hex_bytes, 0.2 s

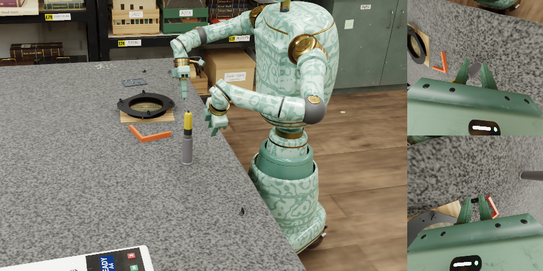R -53 842 1927, 9 91 -41, 18 -42 -89, 17. L 60 821 1584, -13 88 45, 27 47 -84, 27. Base. Camera 975, 2 47 88, 100 -4 0

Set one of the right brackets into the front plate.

7866567A09337B6ACCFFA823A277427067F17E1C0A800800800
